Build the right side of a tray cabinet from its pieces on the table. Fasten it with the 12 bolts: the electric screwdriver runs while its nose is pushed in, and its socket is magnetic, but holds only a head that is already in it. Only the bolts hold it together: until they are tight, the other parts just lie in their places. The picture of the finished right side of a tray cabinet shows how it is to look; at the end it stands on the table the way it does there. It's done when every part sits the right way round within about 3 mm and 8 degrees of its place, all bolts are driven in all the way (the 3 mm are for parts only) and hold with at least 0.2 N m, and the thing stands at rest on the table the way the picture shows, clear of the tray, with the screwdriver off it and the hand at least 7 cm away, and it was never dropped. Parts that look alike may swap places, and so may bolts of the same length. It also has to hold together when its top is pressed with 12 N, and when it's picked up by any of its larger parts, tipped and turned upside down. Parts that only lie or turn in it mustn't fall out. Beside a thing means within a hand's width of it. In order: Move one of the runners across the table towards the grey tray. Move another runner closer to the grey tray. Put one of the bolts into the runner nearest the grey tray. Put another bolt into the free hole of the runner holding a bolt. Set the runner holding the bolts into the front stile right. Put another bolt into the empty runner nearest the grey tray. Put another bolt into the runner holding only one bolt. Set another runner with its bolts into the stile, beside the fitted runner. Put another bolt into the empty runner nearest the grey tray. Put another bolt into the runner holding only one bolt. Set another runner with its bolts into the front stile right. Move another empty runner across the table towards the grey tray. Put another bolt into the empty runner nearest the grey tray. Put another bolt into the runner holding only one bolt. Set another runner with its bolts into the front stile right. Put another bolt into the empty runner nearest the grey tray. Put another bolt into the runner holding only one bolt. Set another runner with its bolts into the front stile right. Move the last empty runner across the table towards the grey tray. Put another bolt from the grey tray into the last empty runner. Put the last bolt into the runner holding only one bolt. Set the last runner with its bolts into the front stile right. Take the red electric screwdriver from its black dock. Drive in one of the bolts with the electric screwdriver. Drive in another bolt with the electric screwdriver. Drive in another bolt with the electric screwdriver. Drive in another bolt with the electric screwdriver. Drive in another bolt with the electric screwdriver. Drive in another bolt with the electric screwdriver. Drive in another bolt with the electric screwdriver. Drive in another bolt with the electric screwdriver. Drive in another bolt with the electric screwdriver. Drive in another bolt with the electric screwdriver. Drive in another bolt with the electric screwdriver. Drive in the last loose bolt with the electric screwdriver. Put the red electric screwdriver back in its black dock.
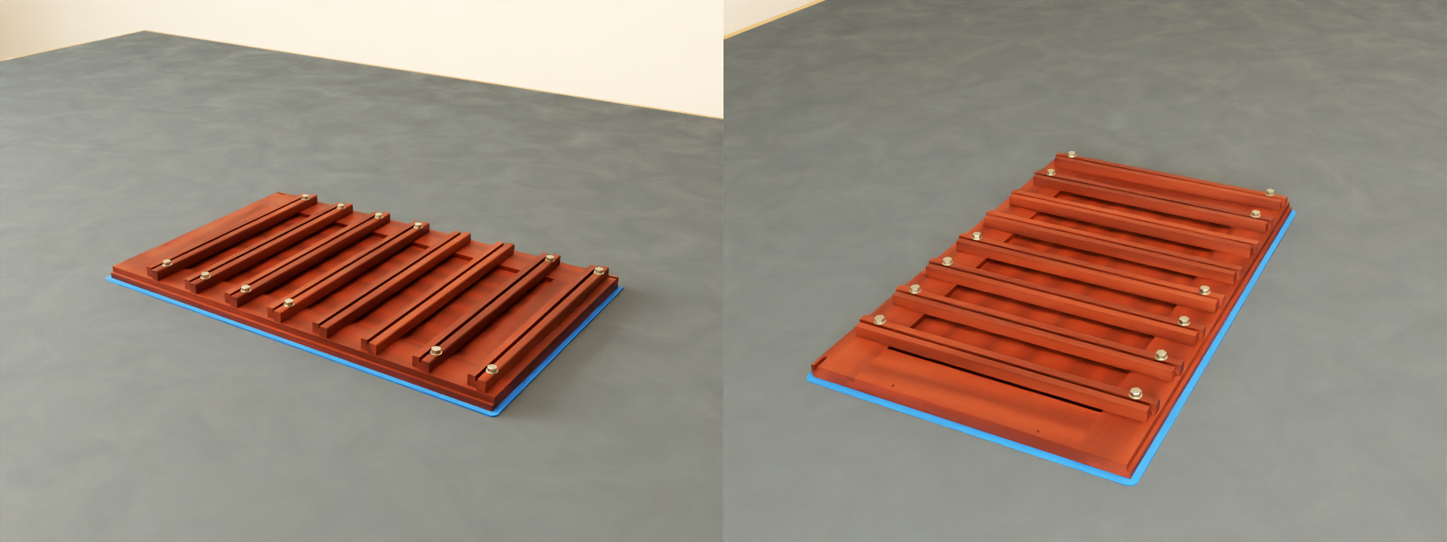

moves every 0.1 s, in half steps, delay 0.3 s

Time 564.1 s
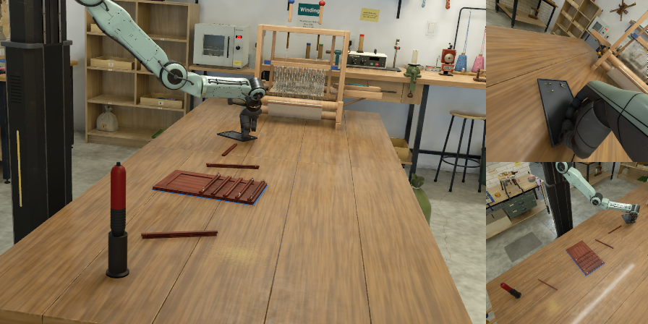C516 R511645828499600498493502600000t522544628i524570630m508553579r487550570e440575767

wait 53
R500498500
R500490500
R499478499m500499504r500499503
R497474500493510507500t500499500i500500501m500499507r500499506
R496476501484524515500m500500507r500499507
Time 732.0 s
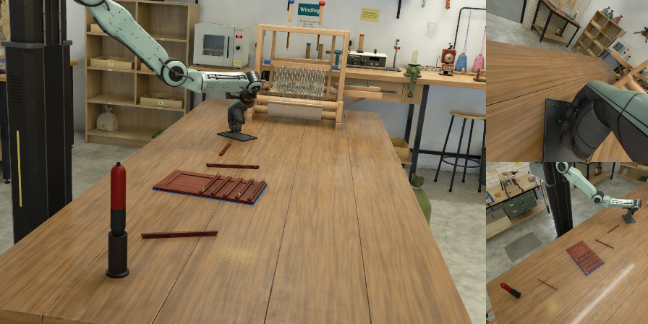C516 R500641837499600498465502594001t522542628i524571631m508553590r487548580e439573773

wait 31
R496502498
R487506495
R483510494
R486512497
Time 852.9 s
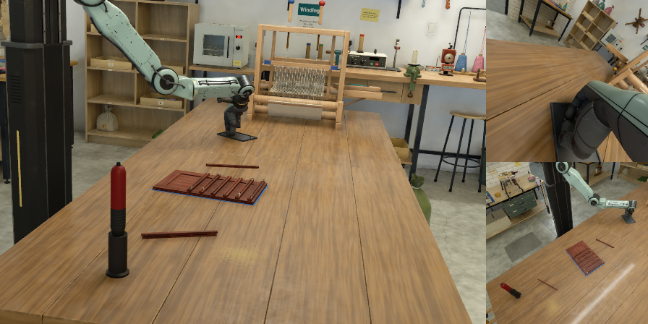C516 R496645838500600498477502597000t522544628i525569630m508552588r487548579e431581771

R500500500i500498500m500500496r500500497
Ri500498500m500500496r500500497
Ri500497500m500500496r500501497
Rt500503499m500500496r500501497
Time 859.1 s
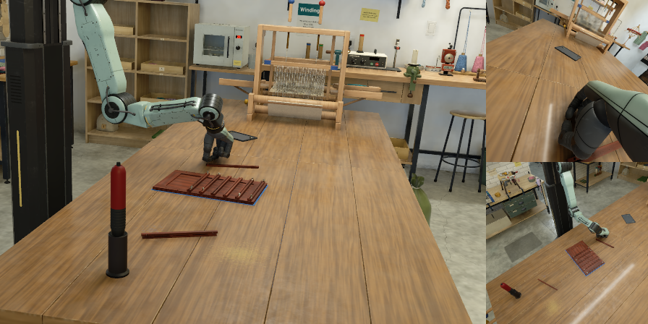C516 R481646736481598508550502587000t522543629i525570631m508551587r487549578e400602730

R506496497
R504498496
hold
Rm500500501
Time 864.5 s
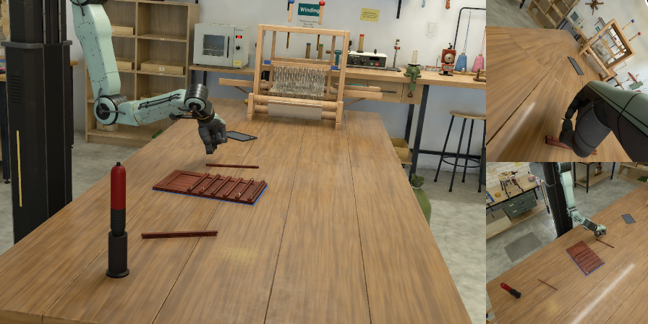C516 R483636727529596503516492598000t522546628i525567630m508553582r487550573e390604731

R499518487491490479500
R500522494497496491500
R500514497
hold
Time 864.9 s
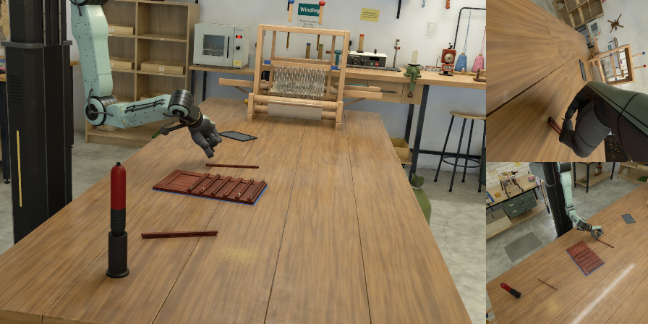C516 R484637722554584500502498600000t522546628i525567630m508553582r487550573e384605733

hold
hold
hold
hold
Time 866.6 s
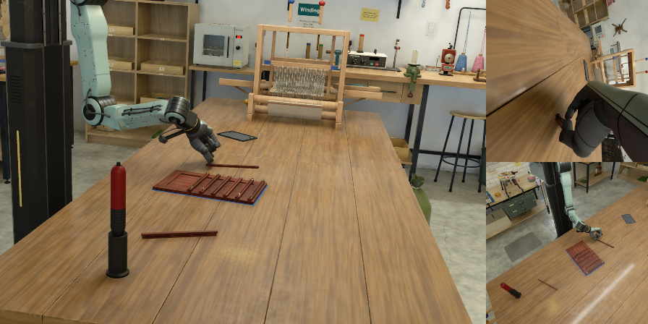C516 R484641721557582501500499600000t522546628i525567630m508553582r487550573e382606734

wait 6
R500502500
R500504500
hold
hold
hold
hold
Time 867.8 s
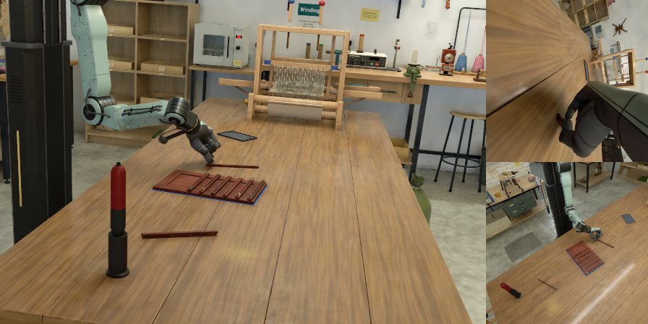C516 R484642721557582501500499600000t522546628i525567630m508553582r487550573e382606734

hold
hold
hold
hold
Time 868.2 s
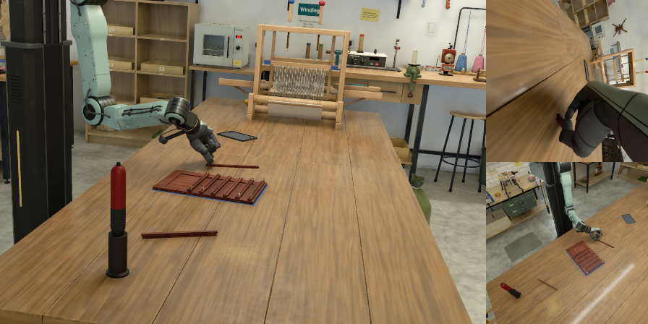C516 R484642721557582501500499600000t522546628i525567630m508553582r487550573e382606734

R497500500500500497500
R497500500499500487500
R494500500499500479500
R493500501499500473500
R494502500499500470500
R494502500499500470500
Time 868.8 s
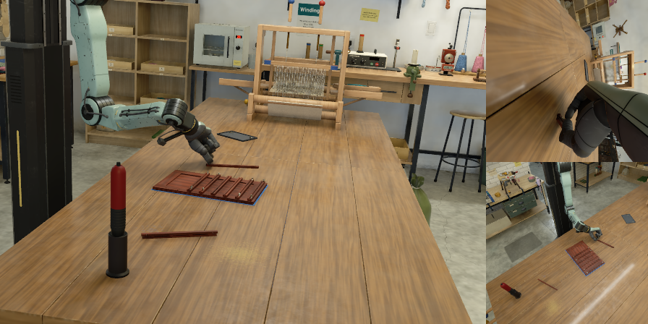C516 R483642721564577500500500600000t522546628i525567630m508553582r487550573e379606735

R494502500499502470500
R494502500499502470500
R496502498499500470500
R497504500499500476500
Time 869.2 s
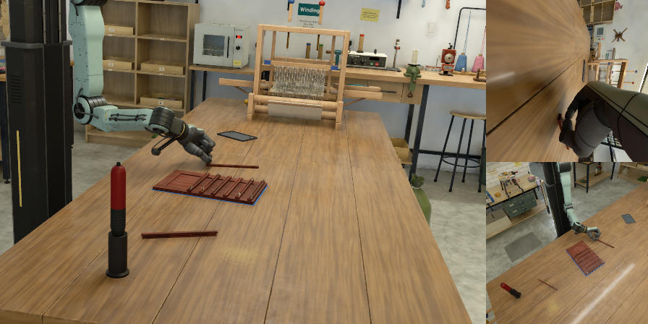C516 R483641721578563500500500600000t522546628i525567630m508553582r487550573e373606739

R497504500499500482500
hold
R499500501500500497500
hold
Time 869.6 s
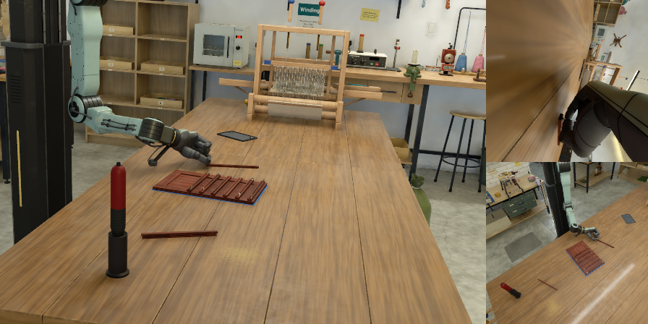C516 R482641721589546500500500600000t522546628i525567630m508553582r487550573e368606743

R500500500
hold
hold
Ri500499500
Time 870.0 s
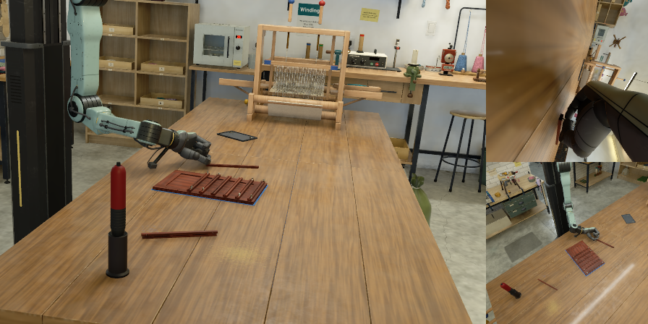C516 R482641721590544500500500600000t522546628i525567630m508553582r487550573e367606744

Rt500499500i500501500
hold
Rt500498500i500501500
Rt500497500i499503500m500500502r500500502
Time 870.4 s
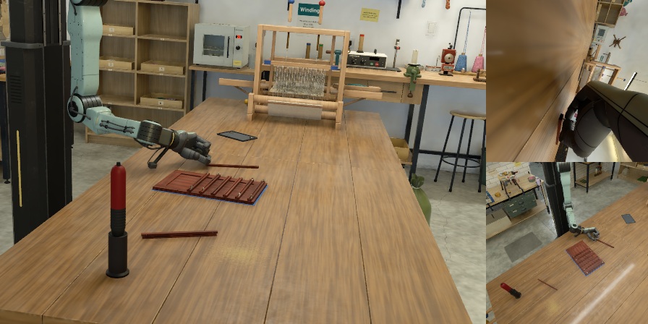C516 R482641721590544500500500600000t522546628i525567630m508553582r487550573e367606744

Rm500499504r500499504
Rt500498500m500499504r500499505
Rm500499504r500499504
Rm500500503r500500503
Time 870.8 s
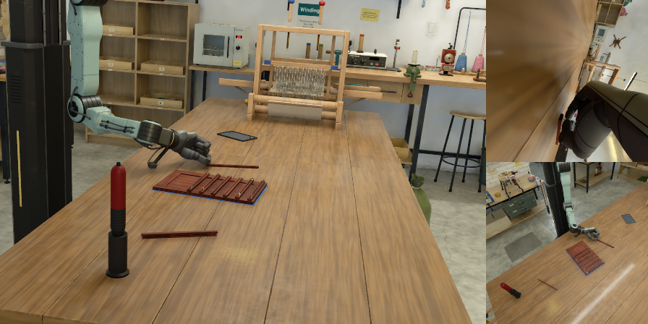C516 R482641721590544500500500600000t522544628i524569630m508553583r487549574e367606744

hold
Rm500501502
hold
hold
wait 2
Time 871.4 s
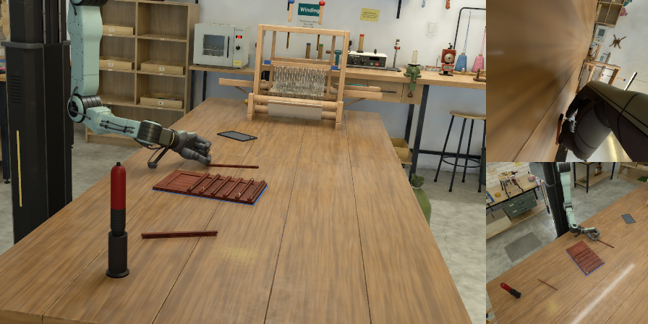C516 R482641721590544500500500600000t522543628i524570630m508552589r487549580e367606744

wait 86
R500496500
R500484503
R501474513503500509500
R506474530509500524500
R512478544515502539500
R514484553514504547500
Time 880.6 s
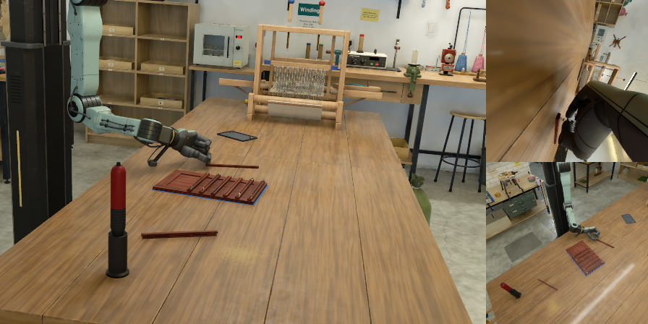C516 R482639722589545500500500600000t522543628i524570630m508552589r487549580e367606744

R516488557514506550500
R517492561513510551500t500502499i500498499m500500499r500500499
R515496565511512553500m500500497r500500496
R515498568509516553500t500502499m500500496
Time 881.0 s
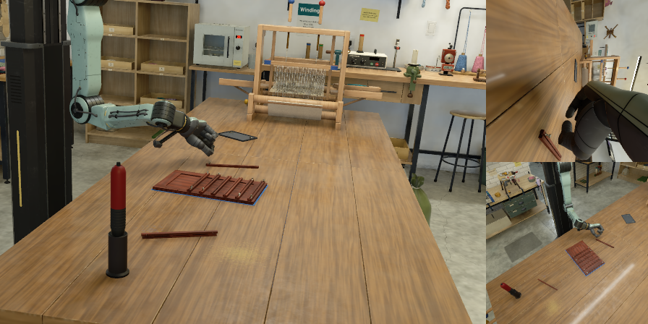C516 R484636733569573503505490599000t522543628i524570630m508552589r487549580e372606740

R517500570504518551500t500501500m500500496r500500496
R518502571502522551500t500501500i500499500m500500496r500500497
R518502574499528551500m500500496r500501497
R518500580495532547500t500501500i500499500
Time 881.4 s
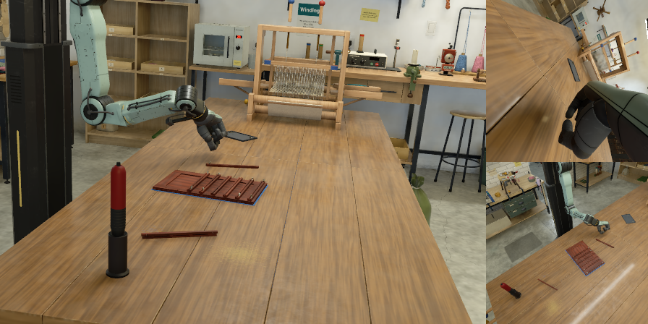C516 R486636746540592502519490598000t522544627i525569630m508552586r487549576e380606737

R518498582491534542500m500501498r500501498
R519494584488538539500t500501500i500499500
R518492585485542534500
R518490588482546528500t500501500i500499500
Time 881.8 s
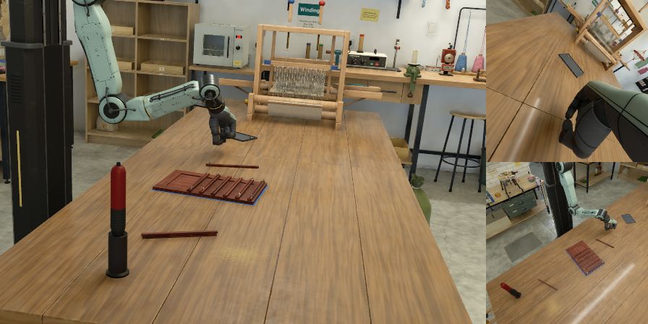C516 R489637765498600492544508589000t522545627i525568629m508552581r487550572e398603740

R518490591481550524500t500502500i500499500
R519490595480552516500
R520494597480552508500i500499500
R519496598482552501500t500501500i500498500m500500499
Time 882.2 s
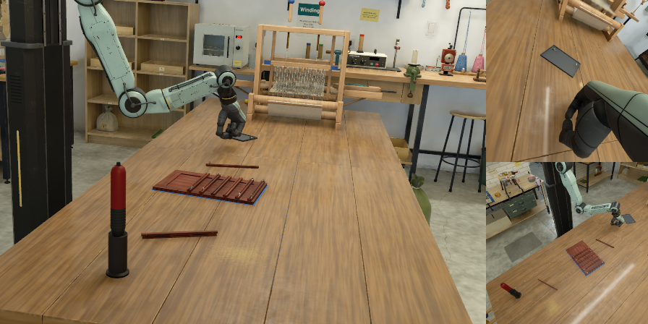C516 R492635784471594484567533566000t522546628i525567630m508553581r487550572e412597750

R515496599482554495500
R512498599485554487500t500501500
R512502599486554480500
R510506598492552474500t500502500i500499500
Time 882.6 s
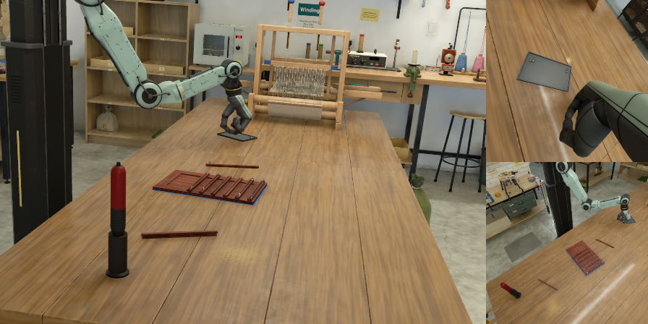C516 R495634806460590484586543529000t522548628i525565630m508553580r487550572e419591765

R509508596496548470500
R506510594501546466500i500498499
R505512592504544463500
R501514582508538465500
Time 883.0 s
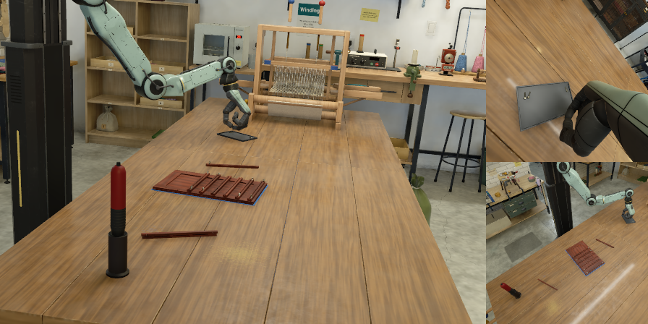C516 R498635825469594490595531494000t522548628i525565630m508553580r487550572e419587776

R498518568511530468500
R499524542508518479500
R500530517
R501522504
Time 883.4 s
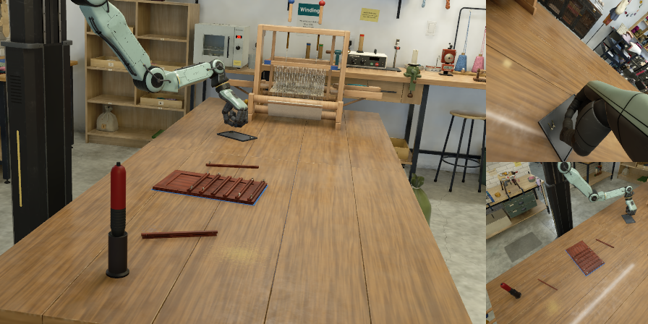C516 R499638846495600500592505462000t522549628i525565630m508553580r487550572e415582789

hold
R500500500500500500500
hold
hold
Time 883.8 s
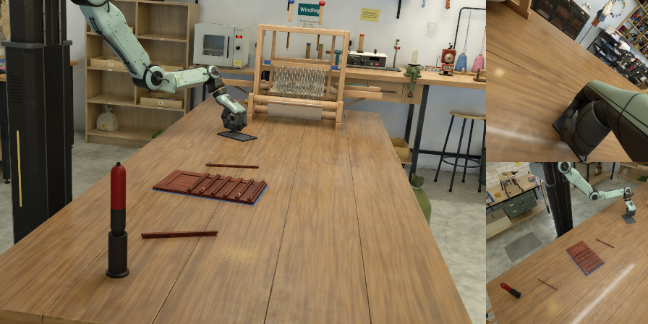C516 R499643848498600502591502460000t522549628i525565630m508553580r487550572e415581791

hold
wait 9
R500504500
R500508500
R500508500
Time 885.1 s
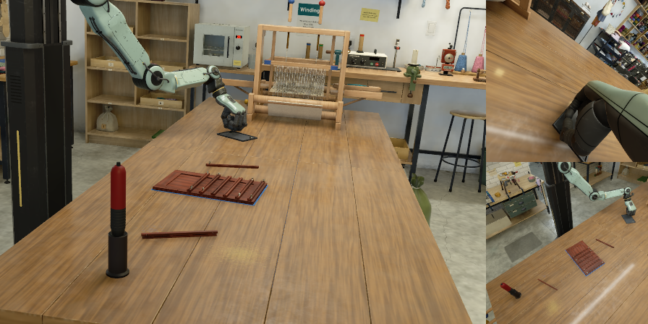C516 R499643848498600502591502460000t522549628i525565630m508553580r487550572e415581791

hold
hold
hold
hold
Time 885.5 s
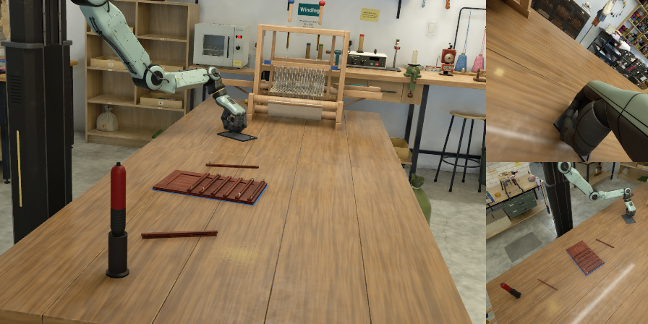C516 R499644848498600502591502460000t522549628i525565630m508553580r487550572e415581791

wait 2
R499500496
R496500490
R495500489
R495498489
R493500487
R495502486
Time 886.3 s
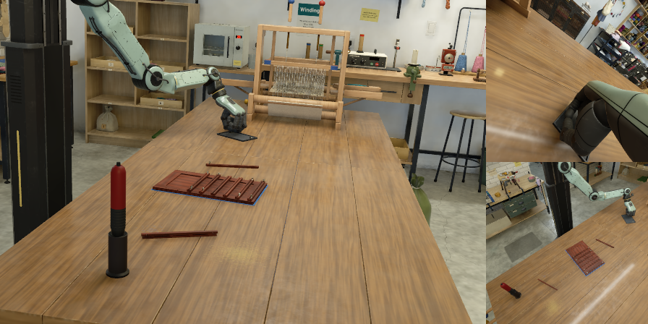C516 R499644847498600502591502460000t522549628i525565630m508553580r487550572e414582790

R496500487
R495500489
R495500489
R496500487
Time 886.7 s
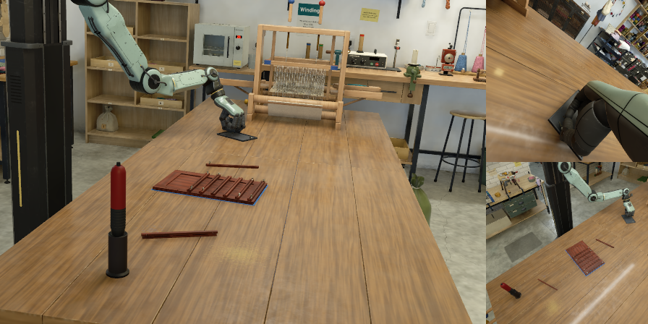C516 R498644845498600502591502460000t522549628i525565630m508553580r487550572e413585788

R496500487
R495500486
R495496489
R495490491
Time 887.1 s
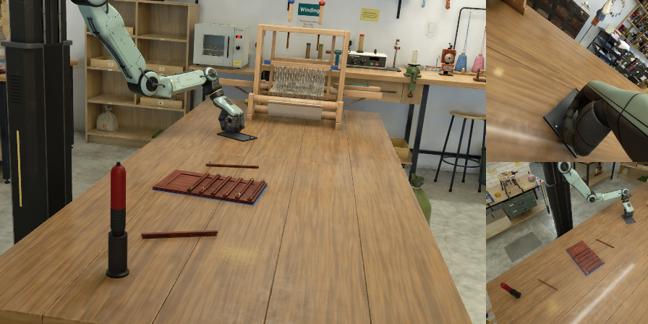C516 R497644842498600502591502460000t522549628i525565630m508553580r487550572e411587786

R495488486i500499500m500500502r500500501
R489488477t500499500i500501500r500499505
R487490471t500494501i499505501m500497506r500499507
R488492473m500497506r500499506
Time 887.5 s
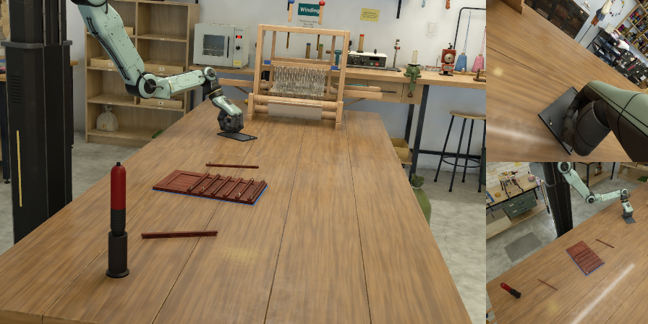C516 R496643840498600502591502460000t522549628i525565630m508553580r487550572e410588784

R492498483m500498505r500499504
Rm500500503
Rm500501502
hold
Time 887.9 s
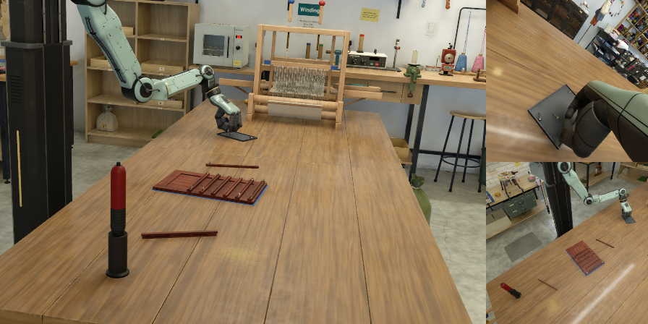C516 R493641834498600502591502460000t522544629i524569631m508550586r487549579e406592779

Rm500502501
Rm500502501
hold
hold
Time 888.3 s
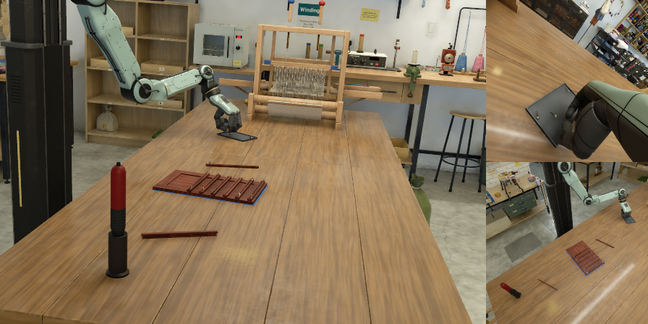C516 R493641833498600502591502460000t522543629i524570631m508551588r487548580e406592779

Rm500500501
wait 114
R501498501t500499500i500501500
R506488506500498500500
R510484513500494500500
R511500514500494500500
R511514512500494500500
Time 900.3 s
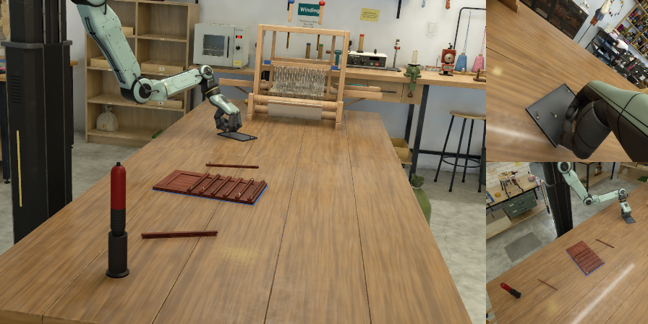C516 R493641834498600502591502460000t522543629i524570631m508552590r487548580e406592779

R506512506
hold
hold
R500500500
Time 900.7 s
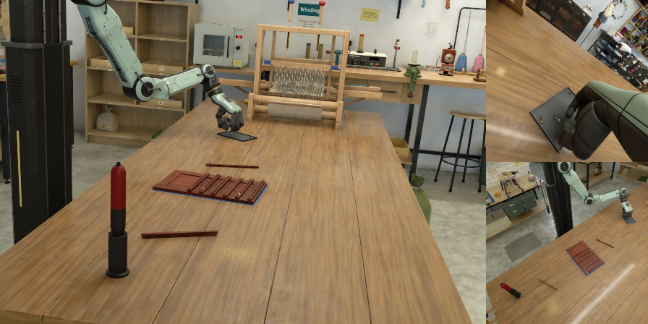C516 R495641836498600501593502464001t522542629i524571631m508552590r487548580e408591780

hold
hold
hold
hold
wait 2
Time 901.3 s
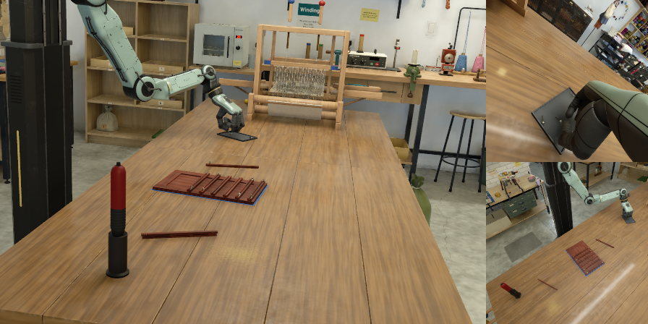C516 R496641837498600501593502464001t522542629i524571631m508552590r487548580e408591781

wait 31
R503504506
R507508516
R507510519501500499500
R505512514
R503514506
R501512501
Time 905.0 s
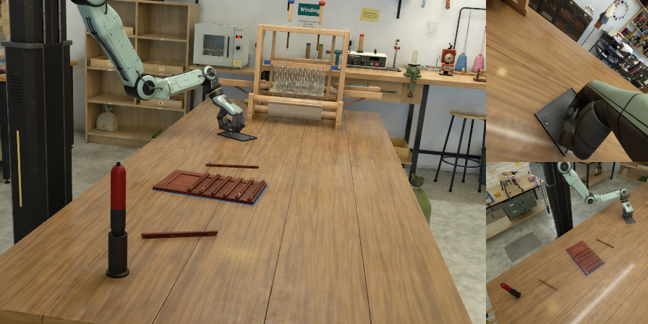C516 R497643839498600502593502464001t522542629i524571631m508552590r487548580e409589782

R500508500
hold
hold
hold
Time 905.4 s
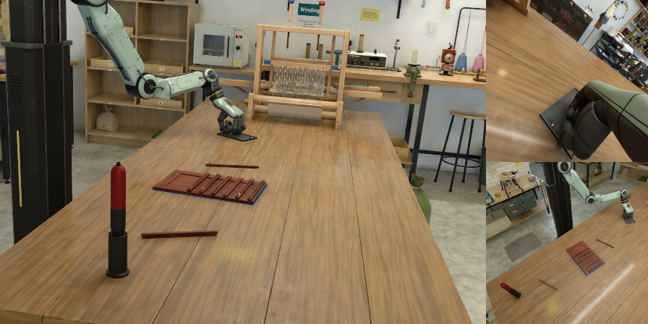C516 R497645840499600502593502464001t522542629i524571631m508552590r487548580e410589783

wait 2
Rt500501500i500499500
Rt500503499i500497499m500500498r500501499
Rt501505498i501496498m500499496r500500496
Rt501506497i501495498
Rm500500496r500500496
Rt500503499i500497499m500500496r500500496
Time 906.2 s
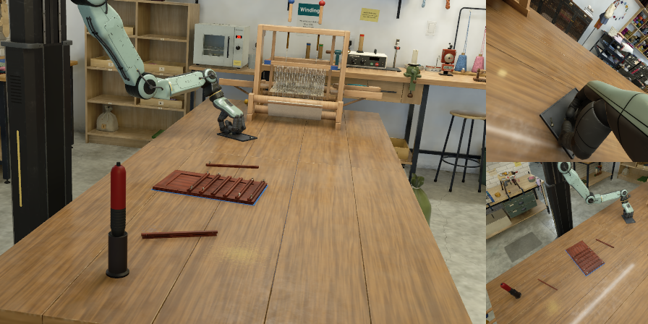C516 R497645840499600502593502464000t522543629i524570630m508552589r487548580e410589783

Rt500503500m500500496
R500500500i500498500m500500496r500500497
Rm500500496r500501497
Rt500501500m500500496r500501497
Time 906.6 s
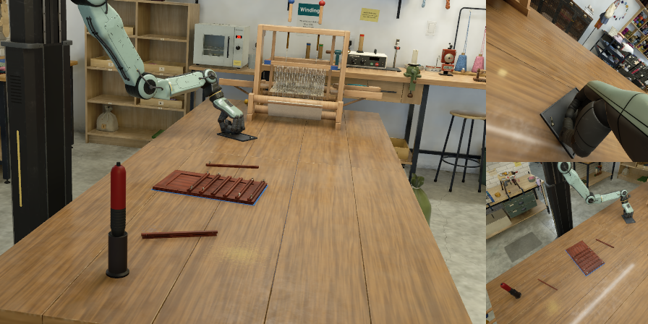C516 R497645840498600502593502464000t523548626i525565628m508552584r487548575e410589783

Rm500501498r500501498
Ri500498500m500501500r499501500
Rm500501502
R500498500r500501501
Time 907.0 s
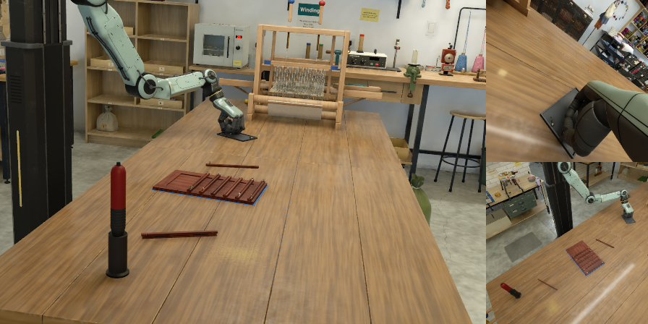C516 R497645840499600502593502464000t523549627i525565629m508552579r487549570e410589783

Rt500502499r500500501
R500496500t500503499i500497499
R500494500t500504498m500500499r500500499
R500494500t501505498i501496498m500500498r500501498
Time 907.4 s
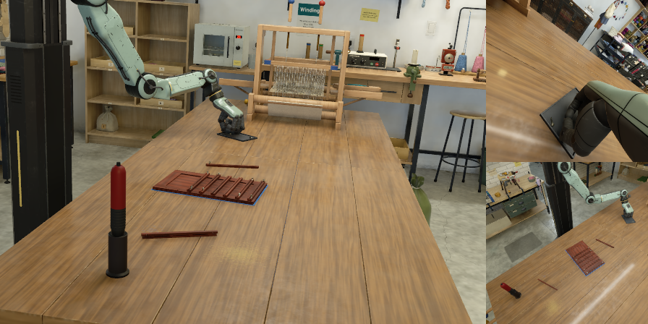C516 R497645840499600502593502464000t523548627i525564630m508553580r486550571e410589783

R500494500m500501497r500501497
Rm500501497r500501498
hold
Rr500501499
